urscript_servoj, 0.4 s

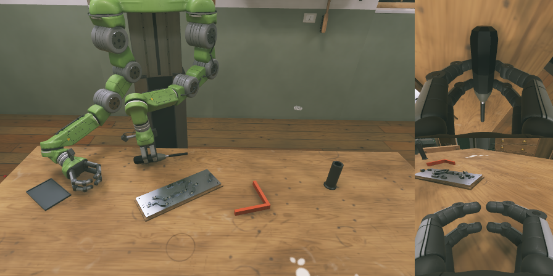R joints 48 -22 62 38 109 -107 23, 502 -302 40, 70 67 -26, 69 -72 -1, 7, tips 18 -12 130, 18 11 131, -18 12 130, -18 -11 131. L joints -46 -13 78 37 46 -134 95, 383 -90 39, -1 11 -99, -100 1 1, 26, tips 18 20 146, 18 -22 146, -18 -22 146, -18 21 145. Torso joints 642. Base. Camera 1292 -64 717, -81 20 -55, 23 97 1
servoj([0.8308, -0.3788, 1.0818, 0.6591, 1.8994, -1.8717, 0.3960]) # right
rq_move(241) # right
set_thumb([0.018, -0.012, 0.130]) # right
set_index([0.018, 0.011, 0.131]) # right
set_middle([-0.018, 0.012, 0.130]) # right
set_ring([-0.018, -0.011, 0.131]) # right
servoj([-0.8030, -0.2351, 1.3648, 0.6407, 0.7980, -2.3421, 1.6494]) # left
rq_move(202) # left
set_thumb([0.018, 0.020, 0.146]) # left
set_index([0.018, -0.022, 0.146]) # left
set_middle([-0.018, -0.022, 0.146]) # left
set_ring([-0.018, 0.021, 0.145]) # left
set_torso([0.642])
set_base([0.000, 0.000, 0.0000])

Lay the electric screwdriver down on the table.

servoj([0.8313, -0.3784, 1.0812, 0.6585, 1.9007, -1.8729, 0.3956]) # right
rq_move(242) # right
set_middle([-0.018, 0.011, 0.130]) # right
servoj([-0.8063, -0.2264, 1.3198, 0.6492, 0.7676, -2.2940, 1.6198]) # left
rq_move(231) # left
set_thumb([0.018, -0.009, 0.132]) # left
set_index([0.019, 0.021, 0.122]) # left
set_middle([-0.017, 0.020, 0.121]) # left
set_ring([-0.017, -0.021, 0.121]) # left
